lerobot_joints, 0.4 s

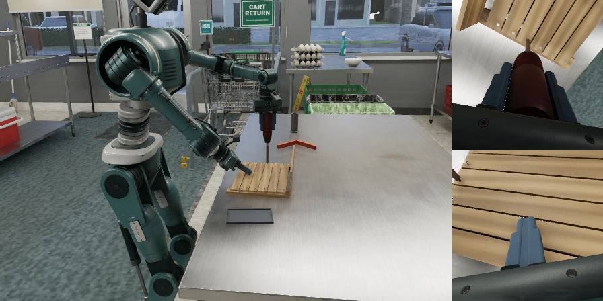R joints 43 -6 -109 80 -9 -73 97, 361 157 33, 72 27 -64, 34 -94 -1, 0. L joints 60 59 -71 106 73 -87 -32, 430 288 178, 0 1 -100, -98 -22 0, 37. Torso joints 478. Base. Camera 482 -1366 631, -13 94 -32, 99 13 -2
{"right_j1.pos": 42.6, "right_j2.pos": -5.5, "right_j3.pos": -109.2, "right_j4.pos": 80.4, "right_j5.pos": -9.4, "right_j6.pos": -73.1, "right_j7.pos": 97.4, "right_grip.pos": 0, "left_j1.pos": 59.6, "left_j2.pos": 58.8, "left_j3.pos": -71.3, "left_j4.pos": 105.8, "left_j5.pos": 72.7, "left_j6.pos": -87.1, "left_j7.pos": -32.3, "left_grip.pos": 34, "t1.pos": 477.5, "forward.pos": 0.0, "left.pos": 0.0, "turn_left.pos": 0.0}

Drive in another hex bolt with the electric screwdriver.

{"right_j1.pos": 42.5, "right_j2.pos": -5.6, "right_j3.pos": -109.1, "right_j4.pos": 79.6, "right_j5.pos": -8.5, "right_j6.pos": -72.5, "right_j7.pos": 97.1, "right_grip.pos": 0, "left_j1.pos": 58.8, "left_j2.pos": 58.2, "left_j3.pos": -71.8, "left_j4.pos": 105.0, "left_j5.pos": 71.8, "left_j6.pos": -86.3, "left_j7.pos": -32.4, "left_grip.pos": 0, "t1.pos": 476.9, "forward.pos": 0.0, "left.pos": 0.1, "turn_left.pos": 0.0}
